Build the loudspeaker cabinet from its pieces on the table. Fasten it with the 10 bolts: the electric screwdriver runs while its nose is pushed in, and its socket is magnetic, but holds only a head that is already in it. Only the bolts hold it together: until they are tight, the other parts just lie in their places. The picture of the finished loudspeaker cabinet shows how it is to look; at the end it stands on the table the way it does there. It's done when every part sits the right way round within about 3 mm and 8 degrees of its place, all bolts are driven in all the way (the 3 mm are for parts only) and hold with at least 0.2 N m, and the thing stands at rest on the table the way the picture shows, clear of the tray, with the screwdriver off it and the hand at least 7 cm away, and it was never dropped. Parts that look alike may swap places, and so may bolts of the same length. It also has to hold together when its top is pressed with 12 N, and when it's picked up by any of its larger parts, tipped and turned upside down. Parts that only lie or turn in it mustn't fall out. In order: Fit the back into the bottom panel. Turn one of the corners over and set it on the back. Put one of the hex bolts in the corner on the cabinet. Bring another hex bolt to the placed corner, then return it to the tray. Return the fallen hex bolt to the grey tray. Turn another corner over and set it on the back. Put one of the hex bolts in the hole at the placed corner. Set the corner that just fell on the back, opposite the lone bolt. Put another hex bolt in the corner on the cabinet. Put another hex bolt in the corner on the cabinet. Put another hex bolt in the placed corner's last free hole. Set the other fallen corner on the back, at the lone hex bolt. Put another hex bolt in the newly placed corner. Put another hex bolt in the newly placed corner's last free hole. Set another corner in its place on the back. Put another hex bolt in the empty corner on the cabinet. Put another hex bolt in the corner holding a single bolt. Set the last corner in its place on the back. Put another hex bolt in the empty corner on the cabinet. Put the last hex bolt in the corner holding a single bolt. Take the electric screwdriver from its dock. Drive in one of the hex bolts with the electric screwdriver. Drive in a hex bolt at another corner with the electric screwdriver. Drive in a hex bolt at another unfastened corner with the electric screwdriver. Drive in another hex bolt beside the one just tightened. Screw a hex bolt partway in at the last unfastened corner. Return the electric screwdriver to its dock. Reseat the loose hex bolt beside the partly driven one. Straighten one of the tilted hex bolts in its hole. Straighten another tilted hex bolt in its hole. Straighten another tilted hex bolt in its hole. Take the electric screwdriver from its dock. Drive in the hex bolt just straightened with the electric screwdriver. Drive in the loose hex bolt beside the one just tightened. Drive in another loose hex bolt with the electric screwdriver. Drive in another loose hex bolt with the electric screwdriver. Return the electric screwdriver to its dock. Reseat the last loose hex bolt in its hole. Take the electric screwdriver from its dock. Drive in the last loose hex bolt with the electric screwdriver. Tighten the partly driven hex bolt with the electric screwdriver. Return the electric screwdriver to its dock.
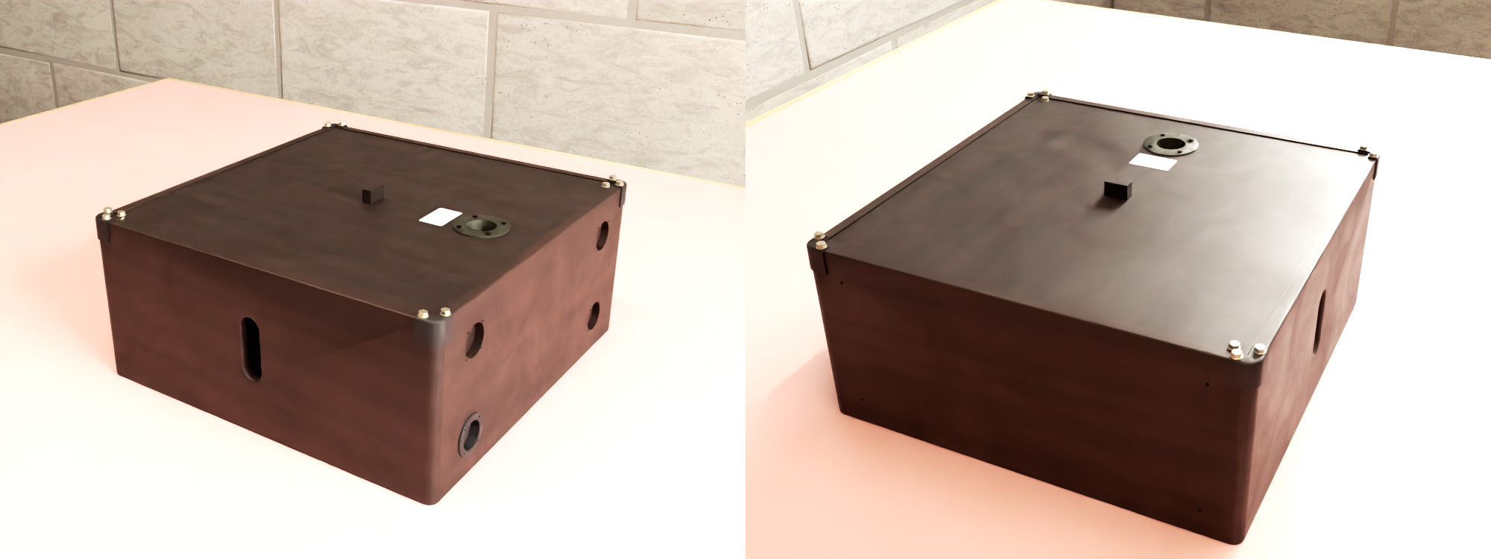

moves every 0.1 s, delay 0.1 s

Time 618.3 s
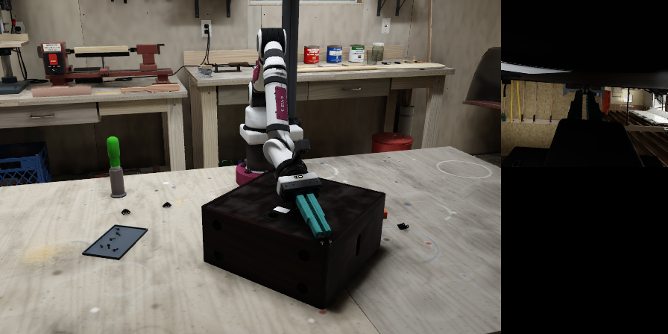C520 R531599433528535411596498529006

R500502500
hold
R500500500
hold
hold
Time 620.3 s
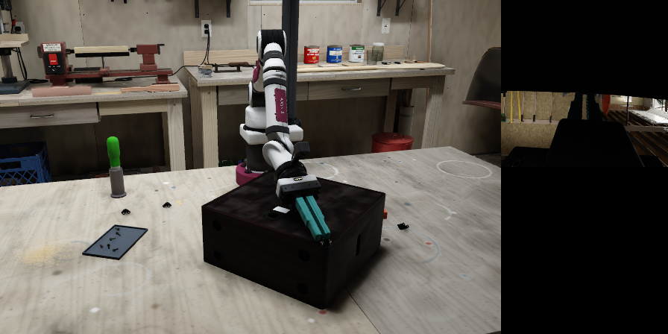C520 R530600432528535411596498529006

R500502500
R500502500
R499502500
hold
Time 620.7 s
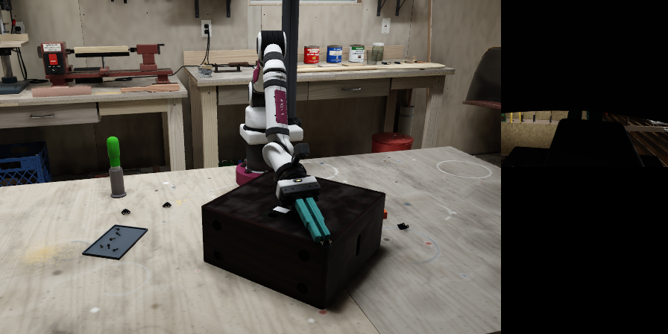C520 R530601432528535411596498529006

hold
hold
hold
hold
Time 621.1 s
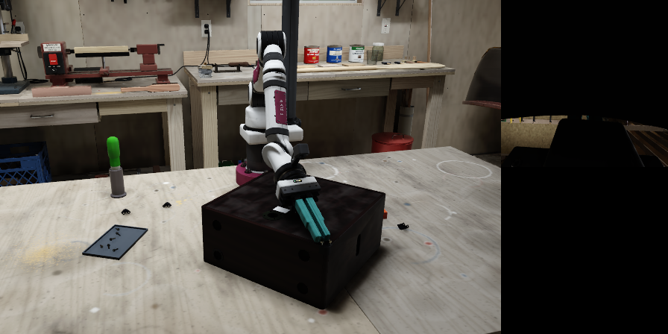C520 R530601432528535411596498529006

hold
hold
R500501500
hold
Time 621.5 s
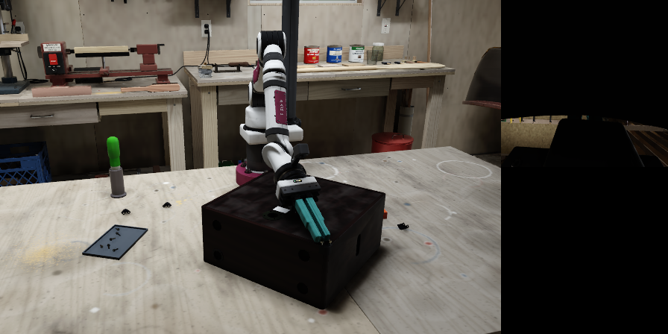C520 R530601432528535411596498529006

R499500500500500500514
hold
R500500500500500500505
R500500500
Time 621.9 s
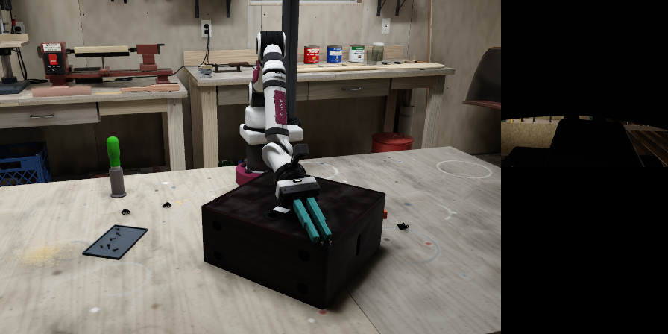C520 R530601432528535411596498529019

hold
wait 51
R500499500
R500496501
R500492502
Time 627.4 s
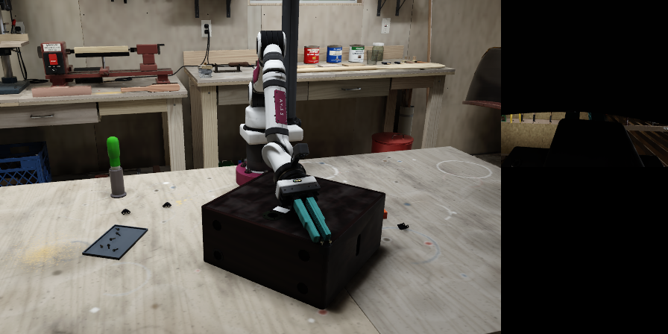C520 R530601432528535411596498529011

R500487503
R505484504500499500500
R513484504500497500505
R524486504499493499500
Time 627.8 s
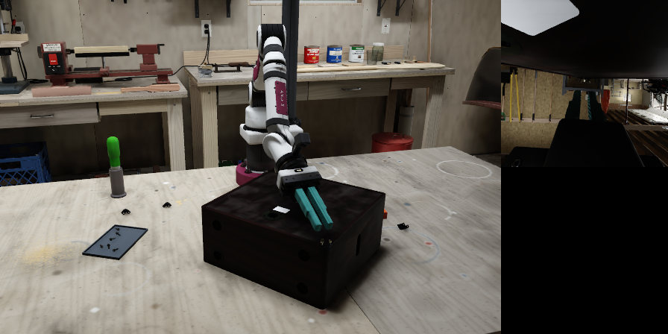C520 R532595434529535411595498530011

R536489505498488499500
R546493508498485499500
R552495512499483499500
R554496516499481499500
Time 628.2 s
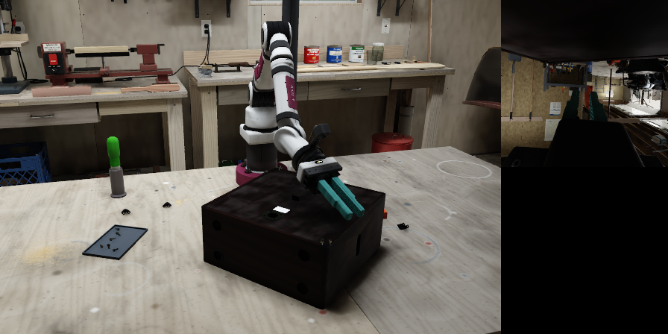C520 R548591437545532417588498547016

R556498520500480499505
R554499524501480499500
R550498526501480500500
R548500529501480500500
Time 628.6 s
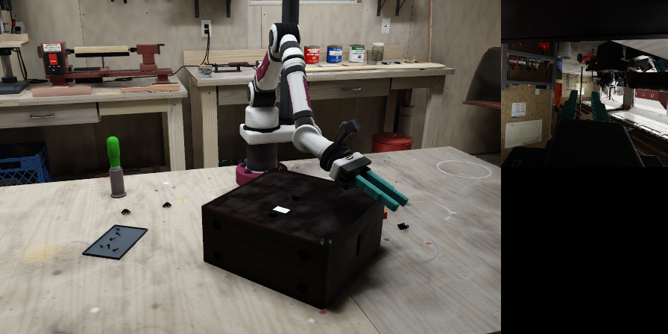C520 R572589446566532433572497569021

R548503532502480501505
R546505534503480502500
R544506537504479502503
R540507541504479503500
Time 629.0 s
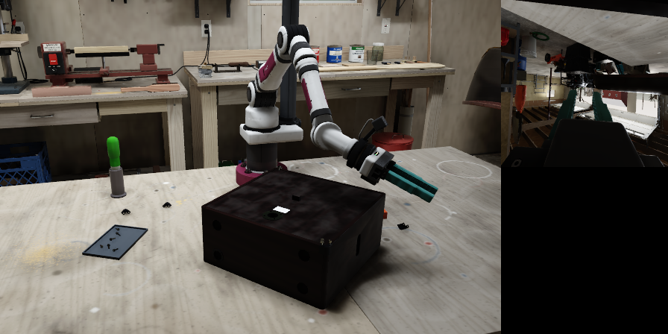C520 R592590459582536455550496587029

R537508543504479505500
R534510544505479506500
R531514545506479507503
R527517547506479509500
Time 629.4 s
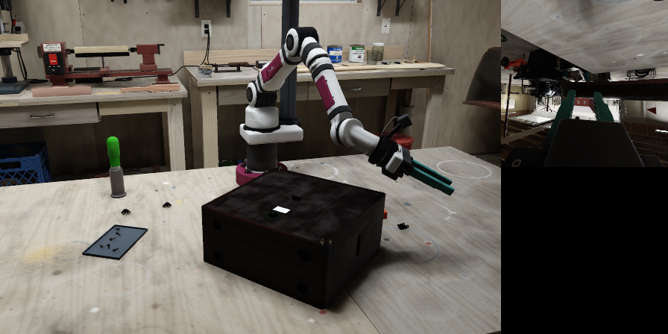C520 R608594478588544484522492597032

R522519549506479511500
R516523550505478513500
R509527550505478516500
R502529550504478519500
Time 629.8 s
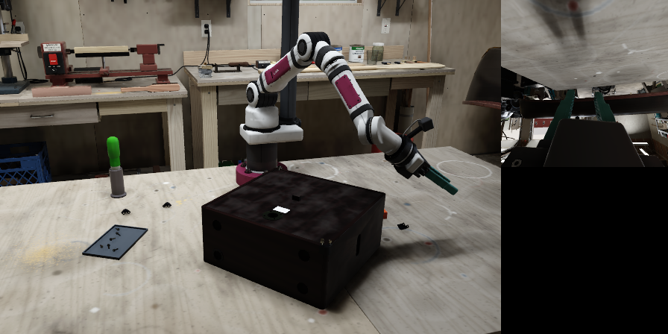C520 R616603499579559514493486599032

R495531550503478523500
R487533545500479526500
R480535537497480529500
R476533526493482532500
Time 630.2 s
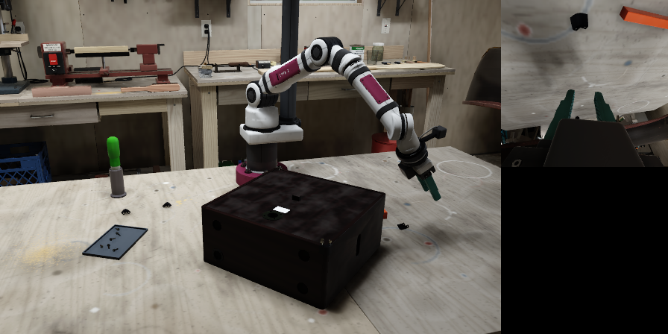C520 R613617519547581535470478593032

R475529514489484533500
R476524502484487532500
R478518491479489530500
R484512483476491526500
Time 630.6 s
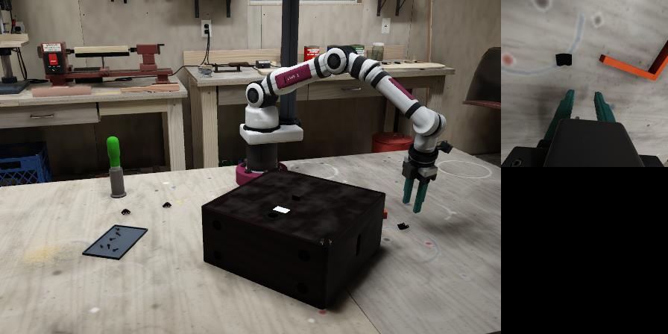C520 R603628523498597522460479589032

R490508478475493522500
R495506480478495516500
R498503485483497510500
R499501491490498506500
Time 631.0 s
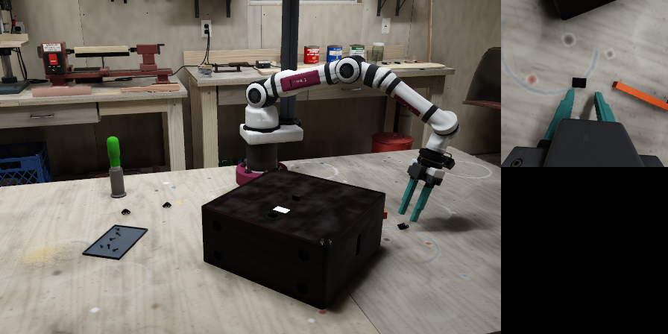C520 R599631515470595490456496590032

hold
hold
hold
hold
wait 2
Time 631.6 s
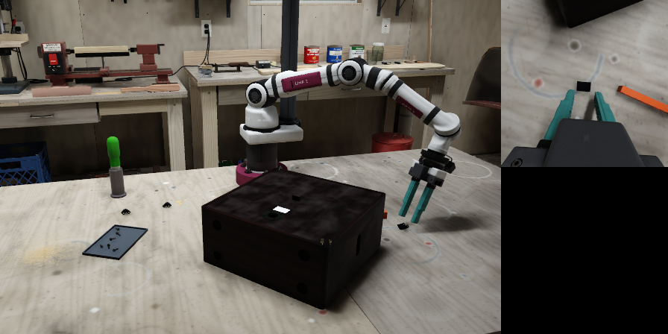C520 R599631513467593484455499589032

hold
R500501499
R499503499
R499505499
R499505498
R499505498
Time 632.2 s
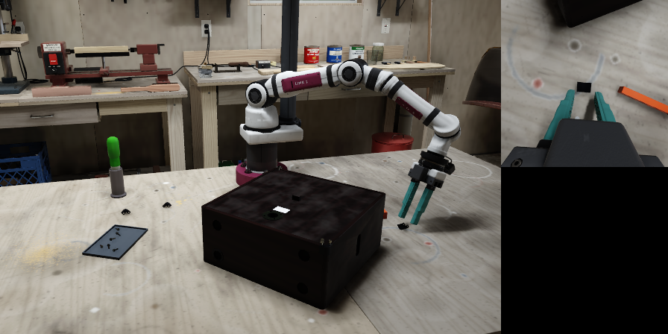C520 R599633513467593484455499589032

R499505499
R499505499
R500505499
R501504500
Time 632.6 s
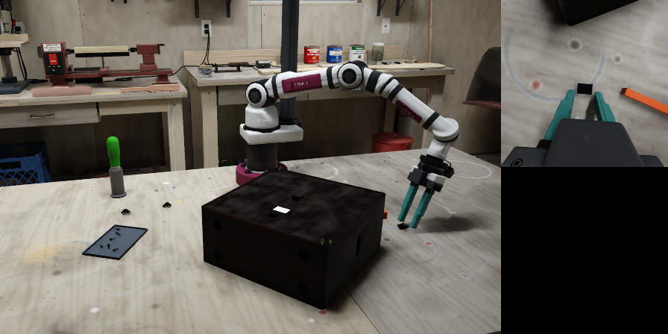C520 R598635512467593484455499589032

R500504500
R500504500
R500503500
R500500500
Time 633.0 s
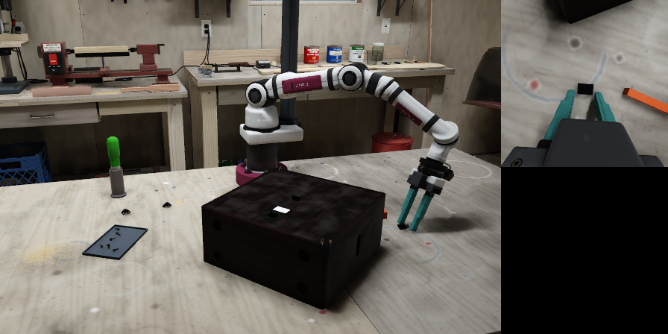C520 R598637512467593484455499589032

hold
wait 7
R500500500500500500468
hold
hold
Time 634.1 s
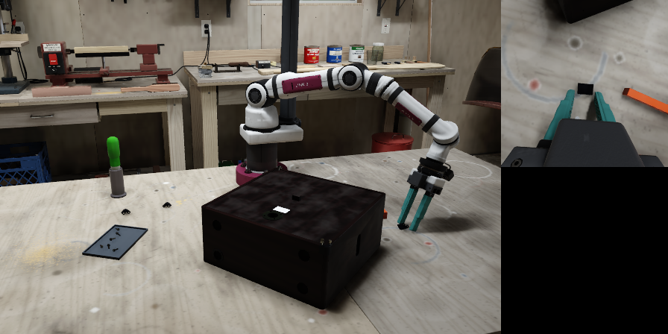C520 R598637512467593484455499589026

hold
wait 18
R500498500
R500494500
R500489500
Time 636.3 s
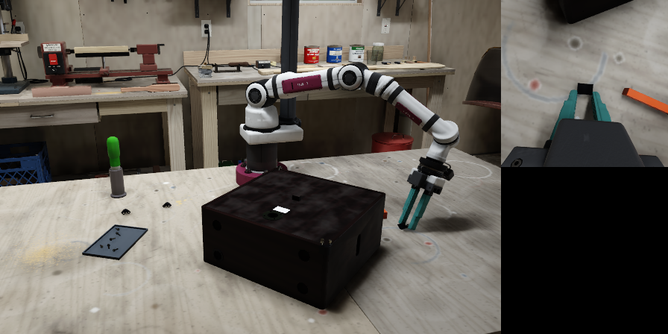C520 R598636512467593484455499589023

R499483500
R498476500
R496470501502499502500
R492462501503498503500
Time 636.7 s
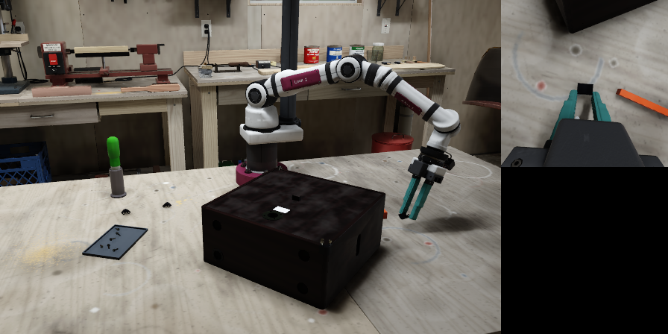C520 R598627512467593484454499589023

R487456500505497504500
R481456501508495506500
R475458502512493507500
R466462503517491509500
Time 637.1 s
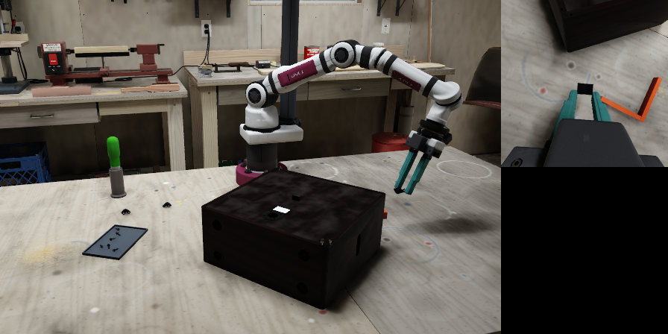C520 R591609513463592490449489585023

R459467504521489509500
R454474506525487508500
R451479508528486507500
R449483510530487505500
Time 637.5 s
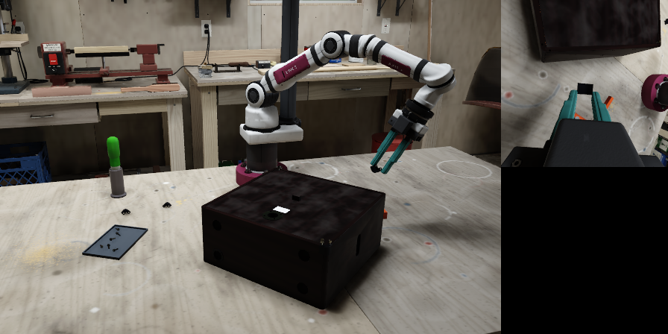C520 R574596514454588511437459566023

R448486512532487502500
R449488514533487498500
R450490516534488495500
R451494517534490491500
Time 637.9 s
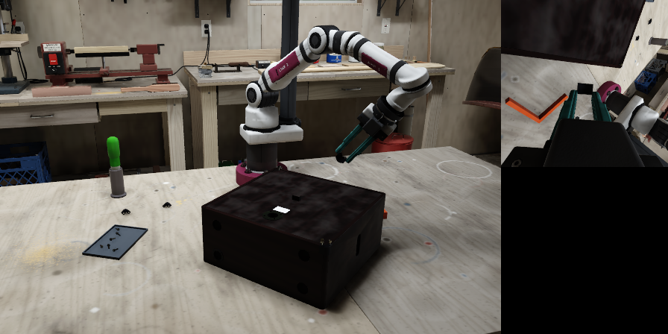C520 R552590520450577540427438528023

R452497517534491488500
R454501518533492485500
R457504518532494482500
R460507519530496479500
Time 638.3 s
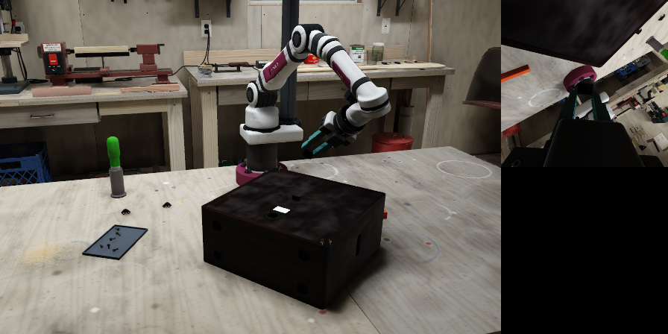C520 R532589527457560568414451489023

R463510519528497478500
R468516517524498479500
R474521513519500481500
R482519509512500487500
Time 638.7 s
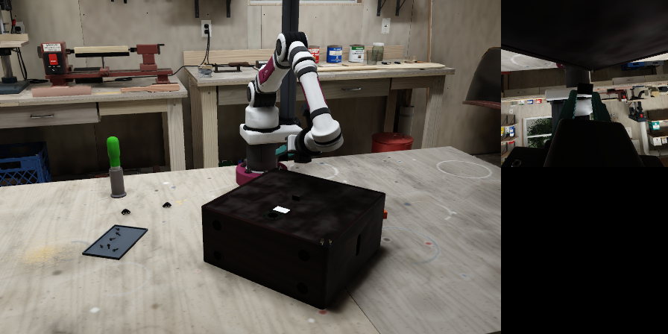C520 R517594535472541587404488474023

R490513505506500492500
R496507502
hold
R500500500500500500500
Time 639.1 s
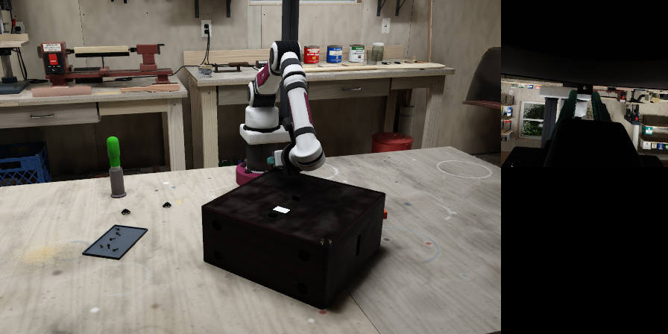C520 R513599537476536590403500474023

hold
hold
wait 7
R500502498
R500503497
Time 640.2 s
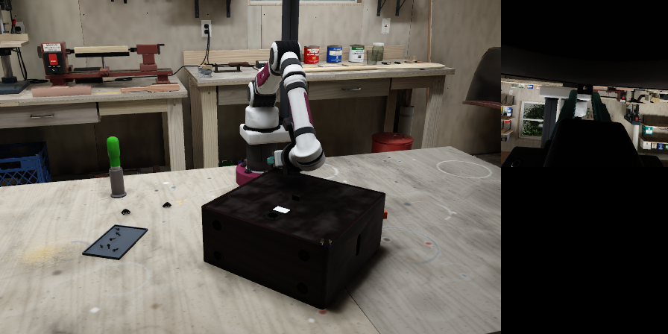C520 R513599537476536590403500474023

R501504496
R501504495
R501503496
R501502496
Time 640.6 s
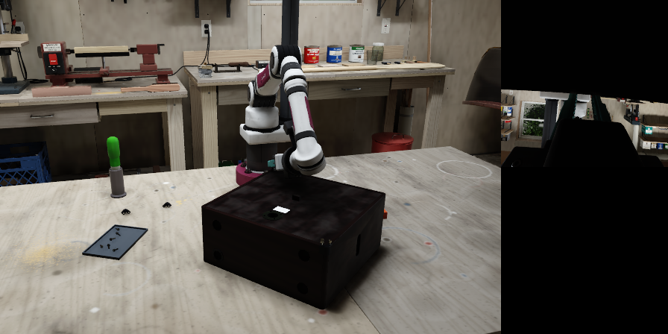C520 R514601535476536590403500474023

hold
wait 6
R500500499
R500501499
hold
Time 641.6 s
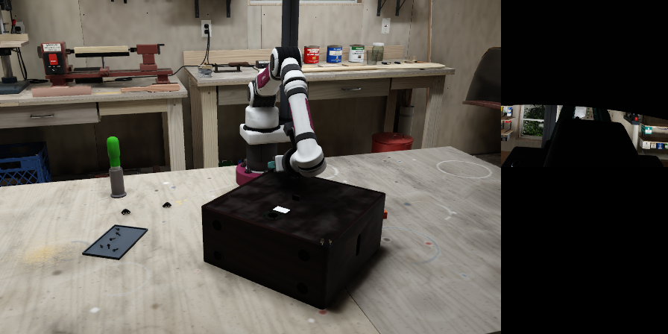C520 R514601534476536590403500474023

hold
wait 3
R501500500500500500514
R501500500500500500508
hold
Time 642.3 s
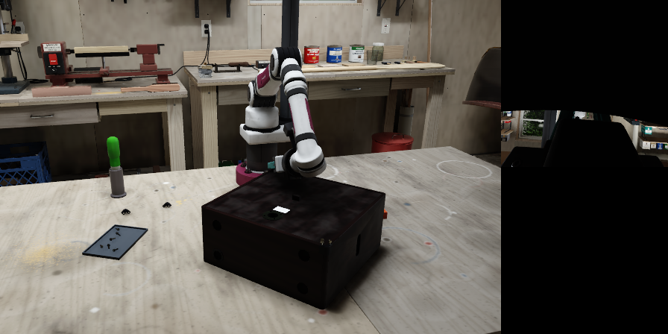C520 R514601534476536590403500474023

hold
hold
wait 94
R500499499
R499495499
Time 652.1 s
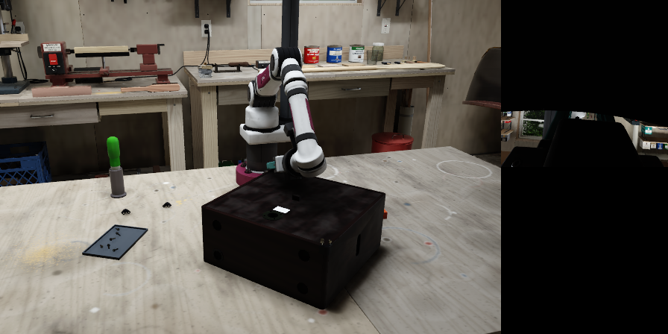C520 R514601534476536590403500474031

R499490500
R500483500
R499479499499501501500
R495479496496504505500
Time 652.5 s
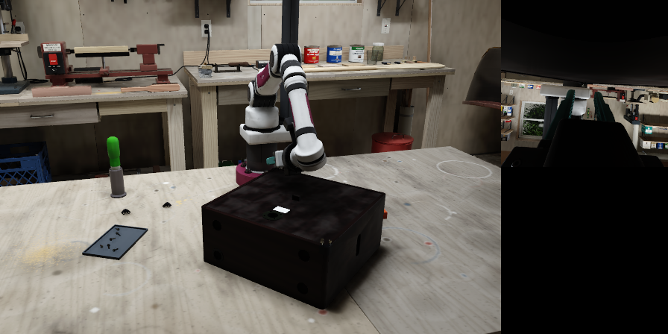C520 R514597534476536590403500474031

R490483492493508510503
R484489486489514515500
R479494481485519519497
R475497479483522522500
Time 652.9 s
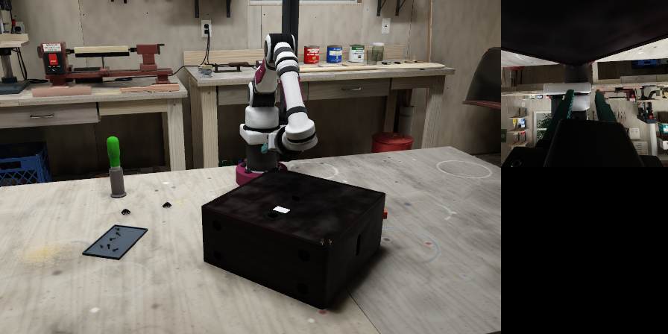C520 R509590530482544588402484488034

R474498477484524524493
R473498476484525524500
R472498476485526523500
R471500476485527522500
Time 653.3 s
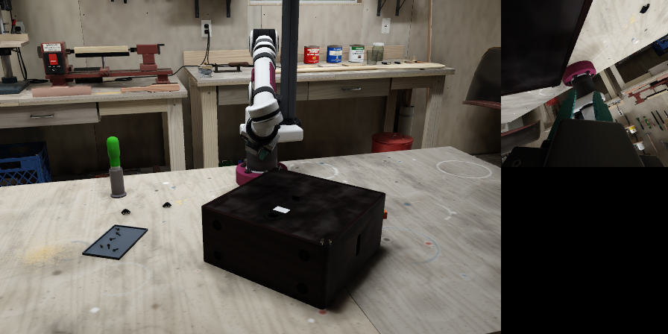C520 R498588520494560580416454529027

R470501477486528522497
R469501478487530521500
R468501480487531520500
R467502481487531519500
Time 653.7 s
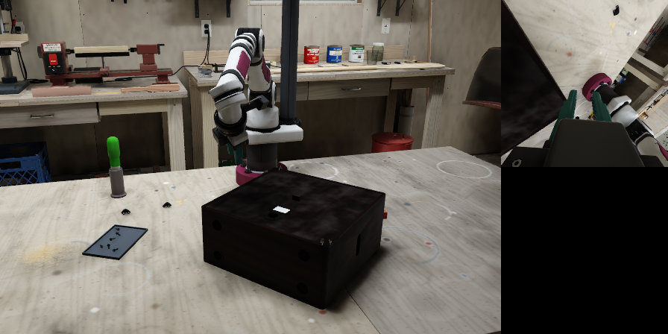C520 R486588510504575566454443568024

R467503481488531518500
R467504480489532518500
R466506479489533517500
R466507480489534515500
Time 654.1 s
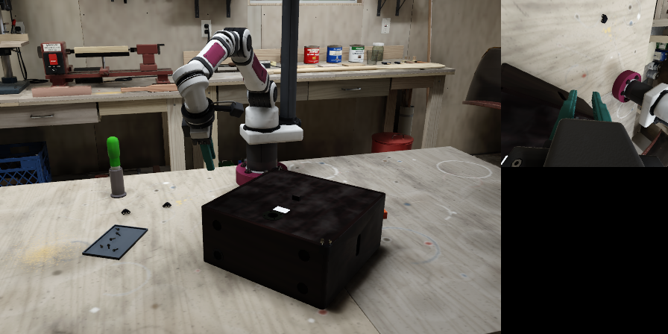C520 R471589502509587549508451587024

R466508482489534514500
R465510484489535513500
R464513484489536513500
R463517483489535512500
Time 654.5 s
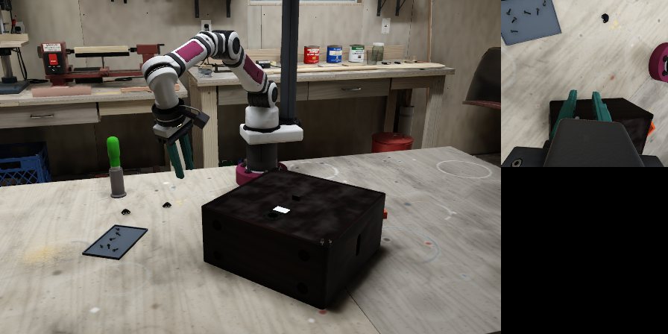C520 R457593494511595530559470575024

R462520483489536510500
R461523483489536509500
R460527484489536508500
R461532486488536508500
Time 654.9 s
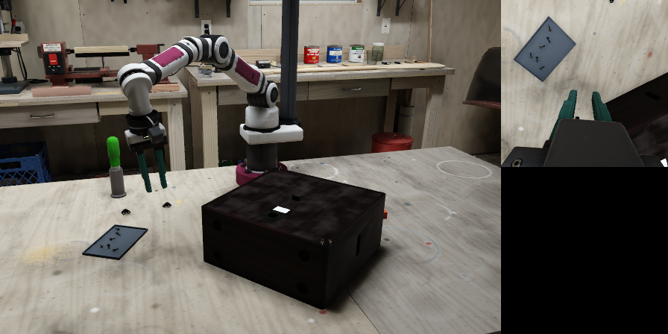C520 R440601487507599511593489535024

R462536487488534507500
R464539489489532505500
R468541491490528504500
R475541493491523504500
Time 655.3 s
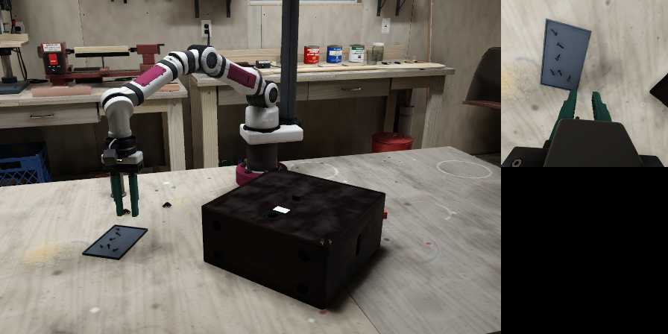C520 R424616482500600494599499485024

R482536494493517503500
R489527496495511502500
R494517498497506502500
R498508499
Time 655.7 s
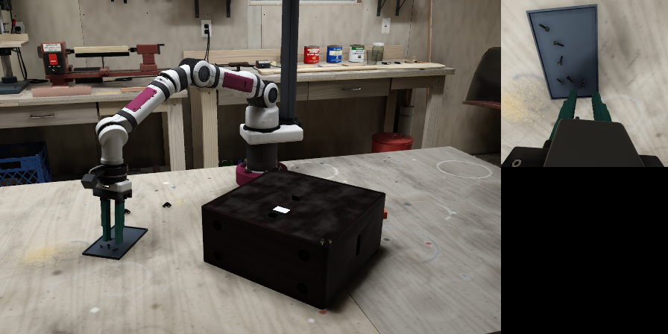C520 R416631480494599485591500459024

hold
R500500500
hold
hold
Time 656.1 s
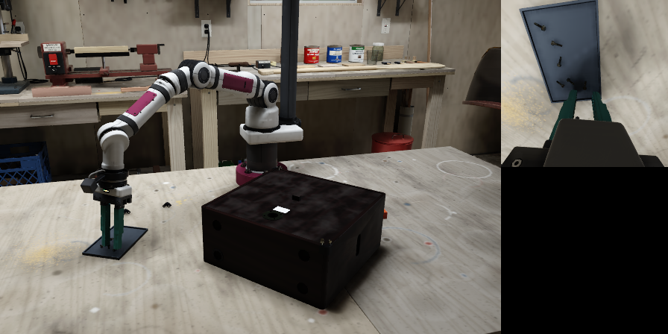C520 R415633480492598484591500458024

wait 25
R500500500500500500487
R500502500500501500500
R500503500
R500504500500502500500
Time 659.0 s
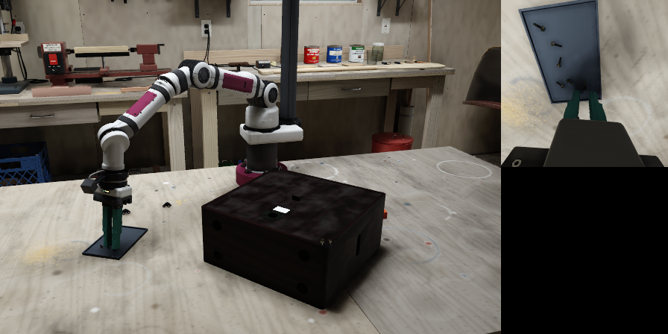C520 R415633480492598484590500457011

R500506500500503500500
R500506500
R500505500
R500504500
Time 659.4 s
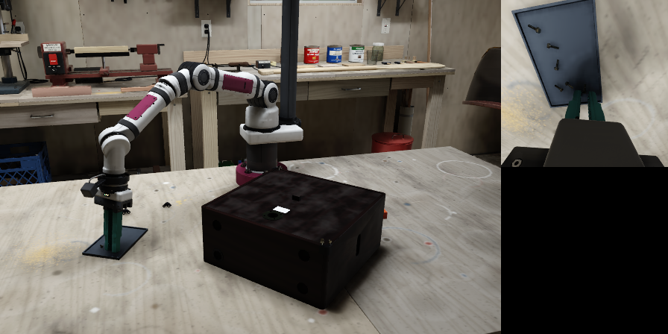C520 R415635480492598485589500454011

R500504500
R500503500
R500500500
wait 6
R500500500500500500489
hold
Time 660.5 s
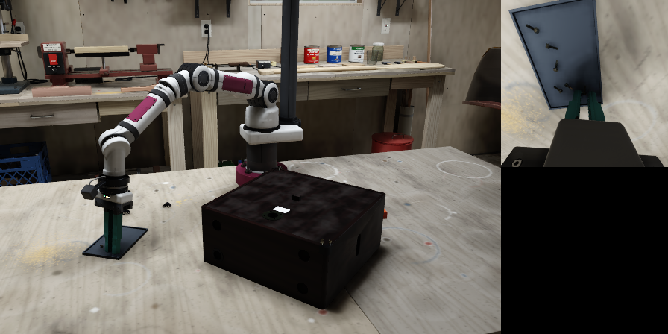C520 R415636480492598485589500454011

hold
hold
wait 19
R500498500
R500495500
